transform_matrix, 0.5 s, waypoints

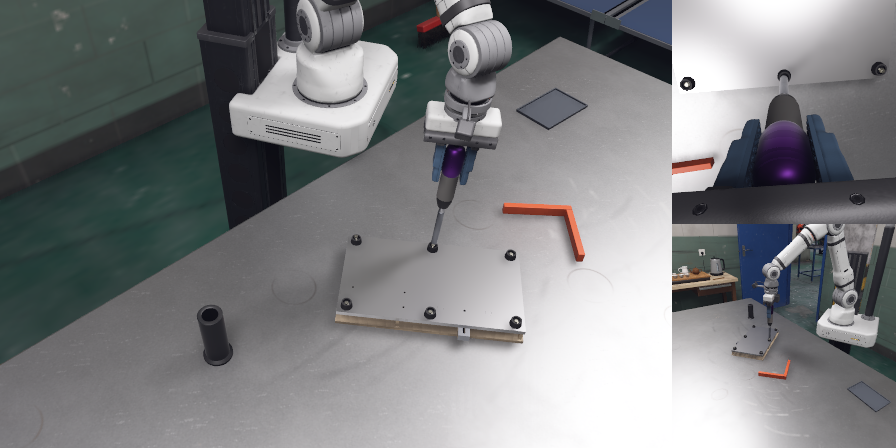R 377 -327 963, -5 -6 -100, -98 -21 6, 34. Base. Camera 449 -1152 1651, -22 67 -71, 95 31 0
matrix: 0.208 -0.977 -0.046 0.377 -0.977 -0.205 -0.056 -0.327 0.045 0.056 -0.997 0.963; gripper: 0.034
base: 0.000 0.000 0.000

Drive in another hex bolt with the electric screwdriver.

matrix: 0.208 -0.978 -0.035 0.374 -0.977 -0.205 -0.061 -0.327 0.053 0.047 -0.998 0.961; gripper: 0.000
